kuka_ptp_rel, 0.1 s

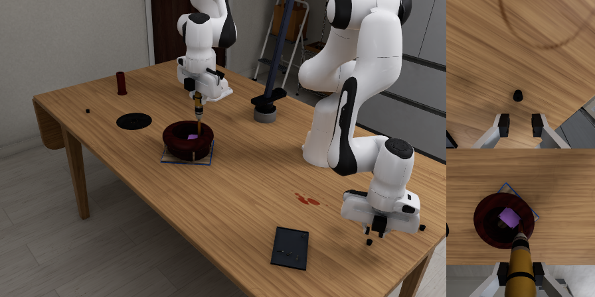R joints 27 7 23 125 -4 49 52, 418 55 239, 1 0 -100, 0 100 0, 30. L joints -43 20 -9 143 10 18 -31, 332 741 56, 0 0 -100, -50 87 0, 28. Camera 1236 1090 859, -57 -63 -53, -75 66 3

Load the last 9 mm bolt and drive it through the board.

R: PTP_REL {A1 0.01, A2 0.12, A3 -0.02, A4 -0.01, A5 -0.06, A6 -0.10, A7 0.04}
R: GRIP(0.0)
